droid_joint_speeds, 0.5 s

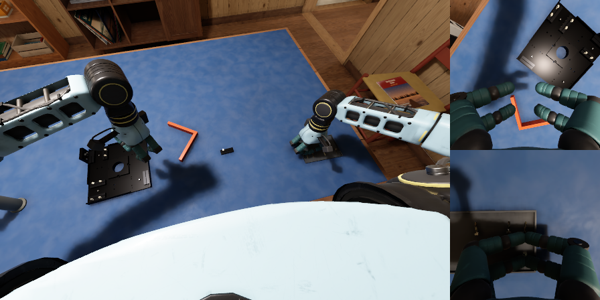R joints 26 77 -56 108 75 -77 -59, 329 -376 758, -20 1 -98, 3 100 1, 0, tips 19 -6 109, 19 6 109, -19 5 107, -19 -5 107. L joints 75 46 -82 117 84 -103 -69, 377 174 909, -14 15 -98, 76 65 0, 26, tips 19 21 109, 19 -21 109, -19 -21 109, -19 21 109. Torso joints 682. Base. Camera 113 -14 1361, 43 -10 -90, -22 -97 0

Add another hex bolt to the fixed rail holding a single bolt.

[0.02, 0.04, 0.02, 0.05, 0.04, -0.03, 0.01, 1.00, 0.000, 0.000, 0.000, 0.000, 0.000, 0.000, 0.000, 0.000, 0.000, 0.000, 0.000, 0.000, 0.00, 0.00, 0.00, 0.00, 0.00, 0.00, 0.00, 0.77, 0.000, 0.000, 0.000, 0.000, 0.000, 0.000, 0.000, 0.000, 0.000, 0.000, 0.000, 0.000, 0.000, 0.000, 0.000, 0.000]
